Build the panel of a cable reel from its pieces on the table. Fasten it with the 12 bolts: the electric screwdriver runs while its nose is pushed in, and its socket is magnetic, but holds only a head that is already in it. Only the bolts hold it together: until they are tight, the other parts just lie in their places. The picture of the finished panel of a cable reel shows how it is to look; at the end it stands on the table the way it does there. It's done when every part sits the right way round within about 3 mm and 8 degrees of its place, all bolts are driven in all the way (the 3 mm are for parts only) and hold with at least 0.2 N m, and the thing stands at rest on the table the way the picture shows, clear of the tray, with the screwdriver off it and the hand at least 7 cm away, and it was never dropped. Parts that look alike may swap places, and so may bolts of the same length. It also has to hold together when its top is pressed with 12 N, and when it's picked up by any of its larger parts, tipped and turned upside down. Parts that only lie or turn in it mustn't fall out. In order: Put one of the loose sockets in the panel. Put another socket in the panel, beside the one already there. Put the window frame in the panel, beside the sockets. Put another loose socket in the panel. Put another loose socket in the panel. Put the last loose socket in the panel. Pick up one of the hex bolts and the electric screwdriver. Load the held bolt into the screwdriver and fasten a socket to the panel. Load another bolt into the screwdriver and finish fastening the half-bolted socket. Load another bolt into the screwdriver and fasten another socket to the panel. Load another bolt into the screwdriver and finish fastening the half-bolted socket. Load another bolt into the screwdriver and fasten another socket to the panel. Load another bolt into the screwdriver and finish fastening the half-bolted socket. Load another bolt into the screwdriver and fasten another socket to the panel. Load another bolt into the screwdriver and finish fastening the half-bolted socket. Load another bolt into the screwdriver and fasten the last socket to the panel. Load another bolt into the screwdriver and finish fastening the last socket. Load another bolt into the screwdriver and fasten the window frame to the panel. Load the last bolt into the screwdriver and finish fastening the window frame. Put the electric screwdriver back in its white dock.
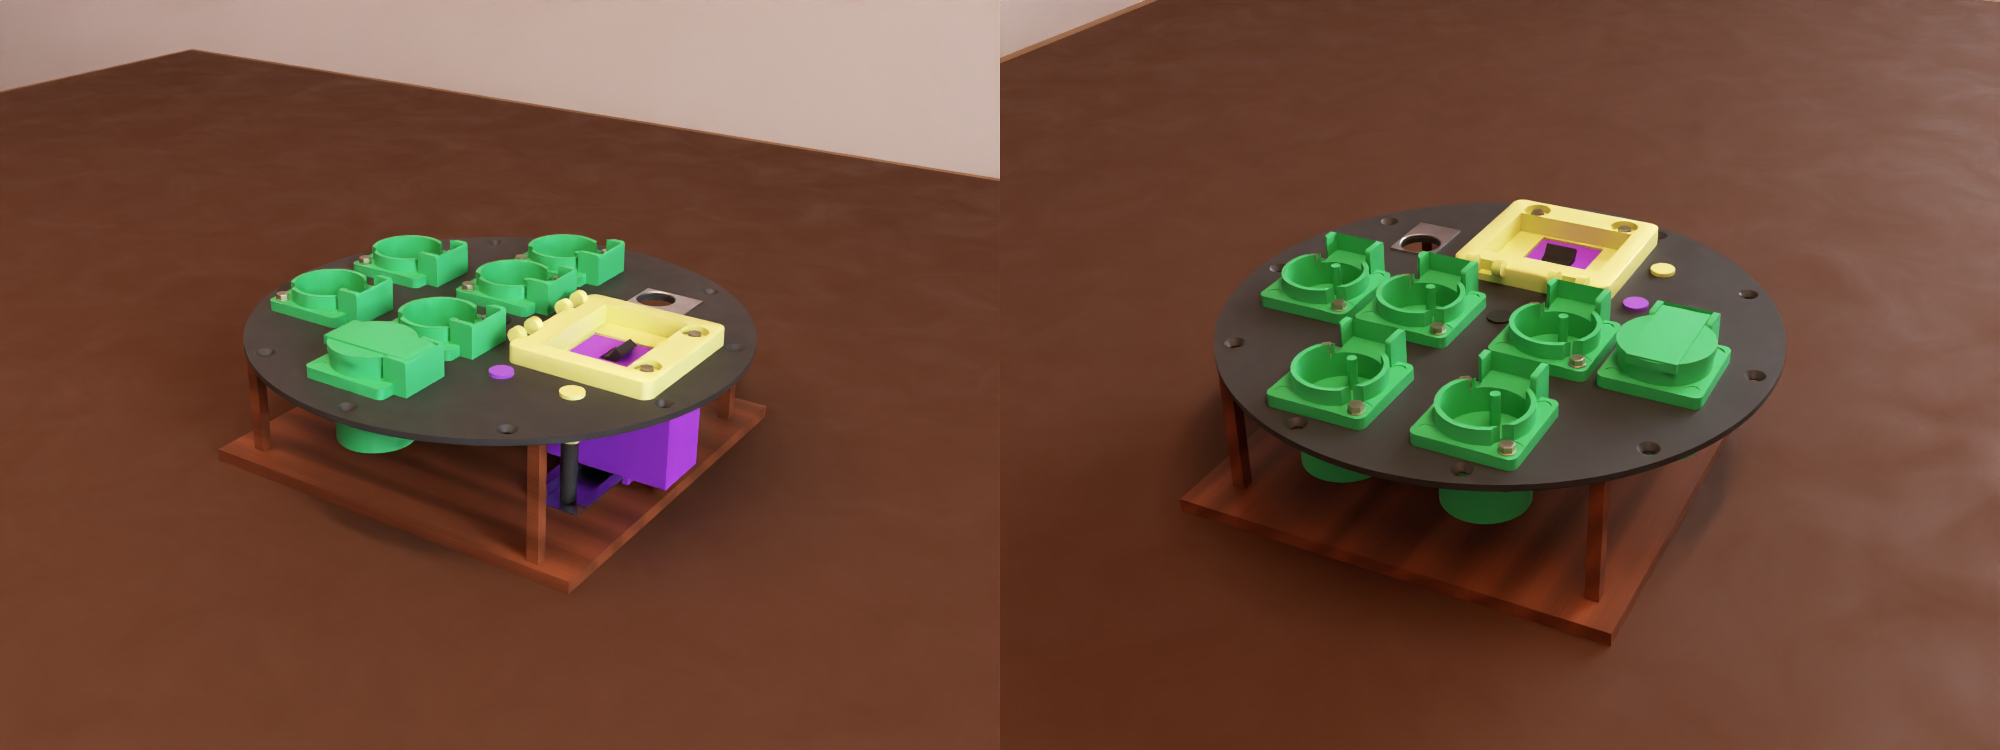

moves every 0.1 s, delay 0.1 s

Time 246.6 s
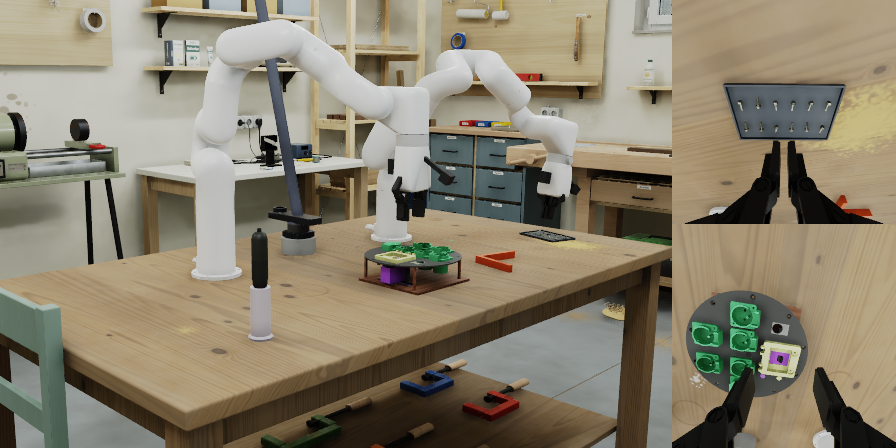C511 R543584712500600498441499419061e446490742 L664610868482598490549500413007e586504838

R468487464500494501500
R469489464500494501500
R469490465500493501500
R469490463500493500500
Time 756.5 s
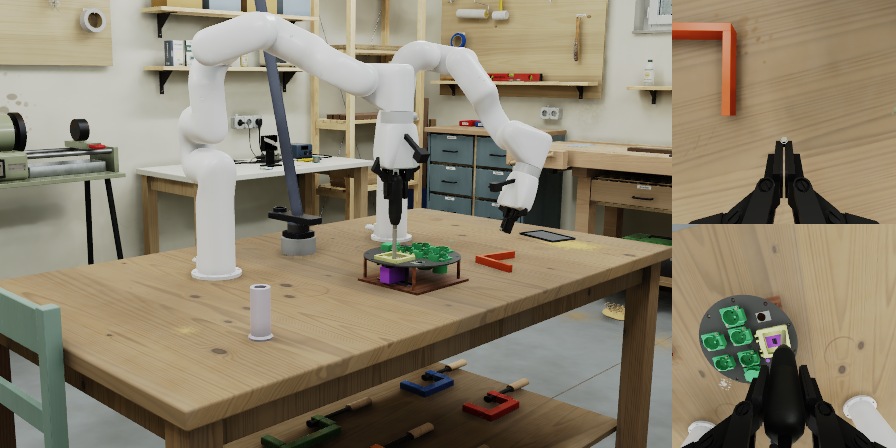C511 R534571711500600498416499446031e433487737 L621611816463591479449499586002e563490853

R499505501 L472495463493500511500
R499505501 L472495462493500511500
R499506500 L473495462493500511500
L473495463493500511500
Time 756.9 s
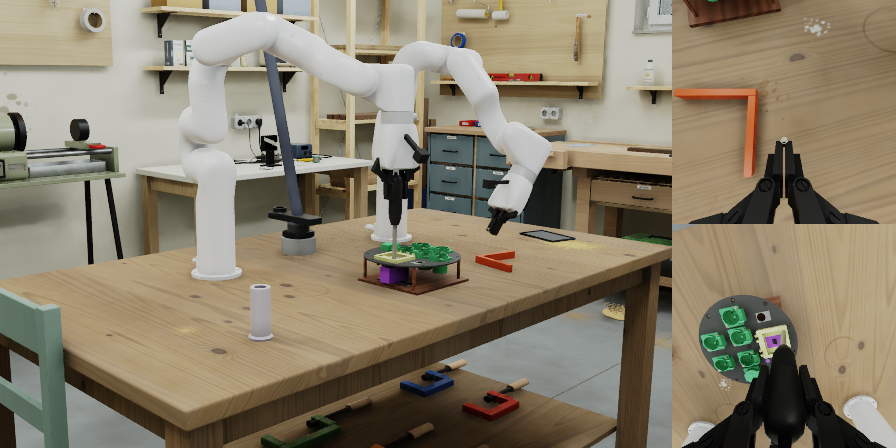C511 R534571711500600498416499446031e433487737 L608609800449581471450499586002e564490851

L473495463493500511500
L474495463493500511500
R499505501 L472495461493500511500
L472495463494500511500
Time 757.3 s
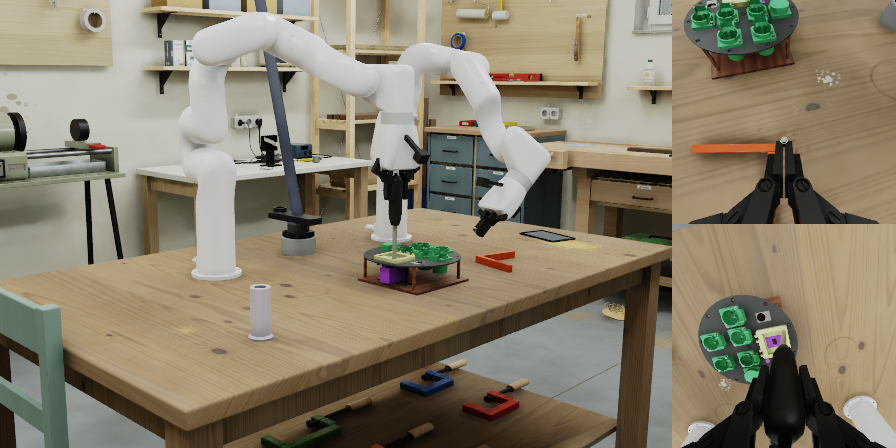C511 R534571711500600498416499446031e433487737 L596607784437569464451500587002e568492848

R499506500 L472496462493500511500
L473495463493500510500
L474496464494500510500
L477496468495500509500
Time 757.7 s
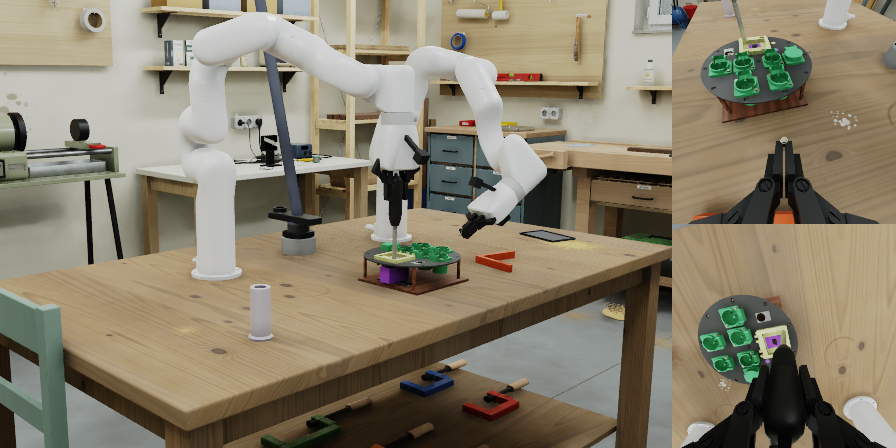C511 R534572711500600498416499446031e433487737 L584604767427554459451500587002e572495843

R499506500 L483496475495500507500
L487497483496499505500
L492499489498499503500
L495501495
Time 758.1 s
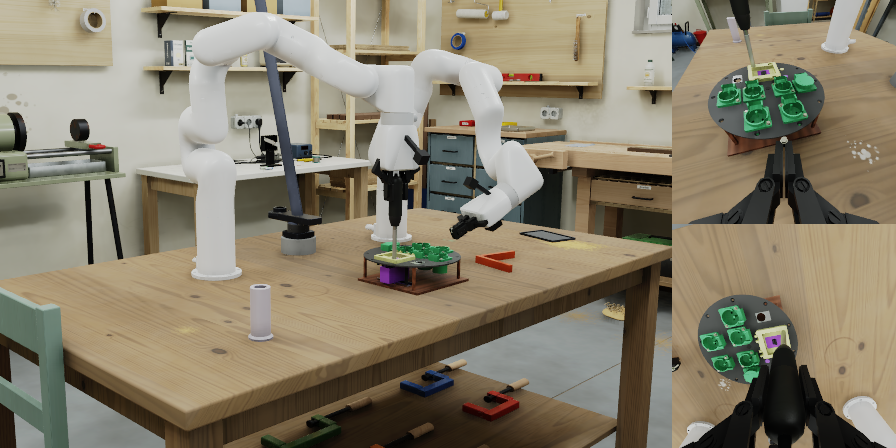C511 R534572711500600498416499446031e433487737 L577603758422545456451500587002e576497840

hold
L501500501500500500500
hold
L501500500
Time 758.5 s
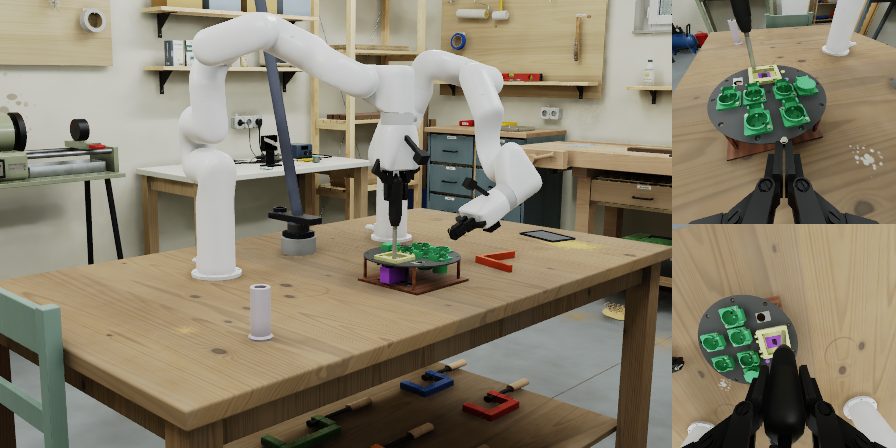C511 R534572711500600498416499446031e433487737 L576603757422544456451500587002e577498839

hold
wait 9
R499504500
R499503500
R499501500
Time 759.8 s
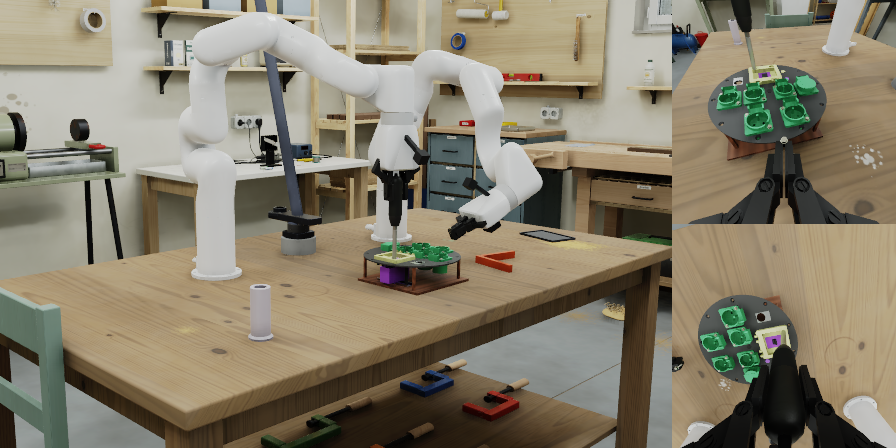C511 R534572711500600498416499446031e433487737 L576603757422544456451500587002e577498839

R499499500500499500500
R499498500500498500500
R500499500500497500500
R500498500500497500500
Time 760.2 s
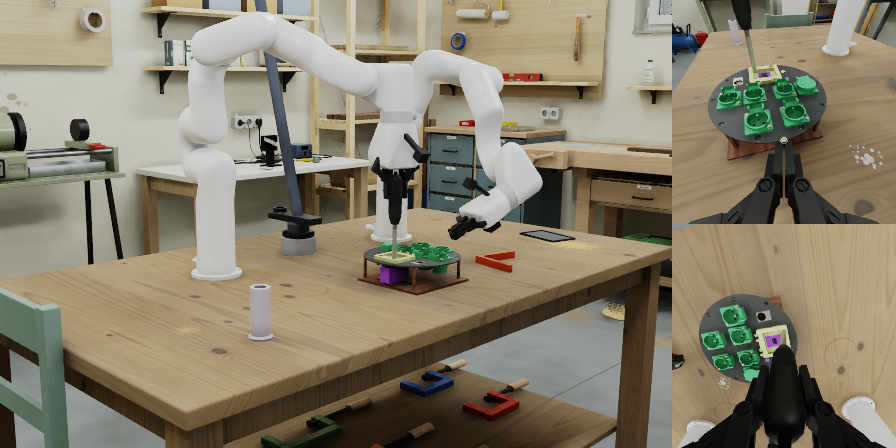C511 R534571711500600498417499445031e432487737 L576603757422544456451500587002e577498839

R500496500
R500494500
R501492500
R499492500
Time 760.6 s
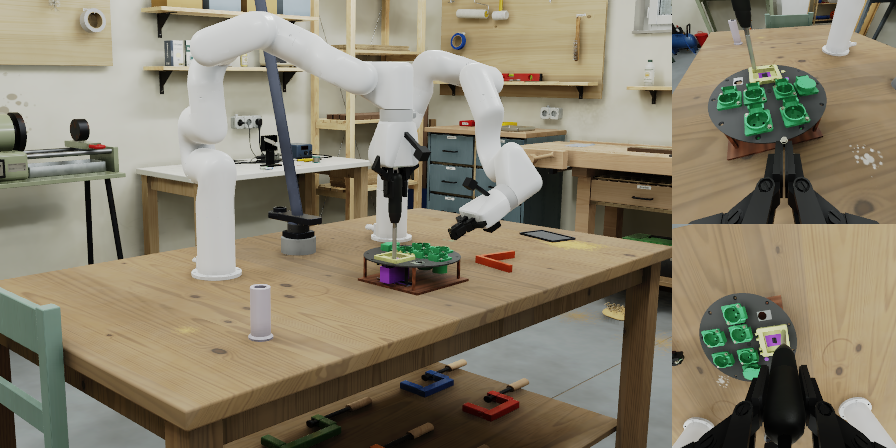C511 R534569711500600498418499443031e432487737 L576603757422544456451500587002e577498839

R498492501
R498493503
R498496504
R499498503
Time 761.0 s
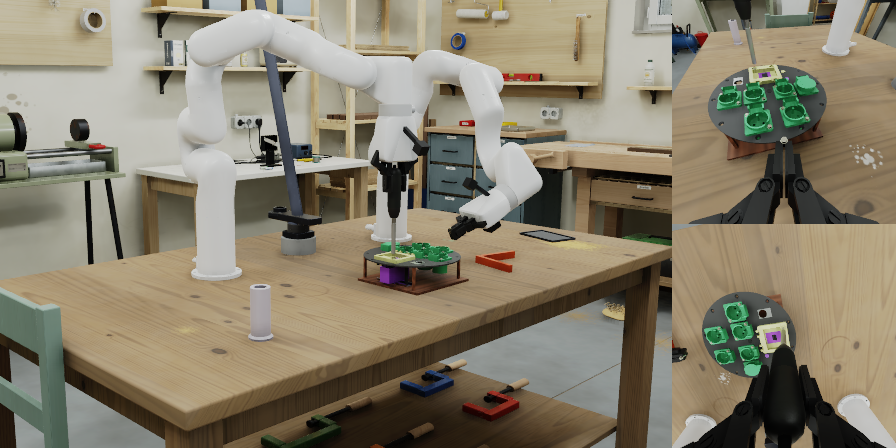C511 R534567712500600498418499443031e431487736 L576603757422544456451500587002e577498839

hold
hold
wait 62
R500498500500499500500
R501496501
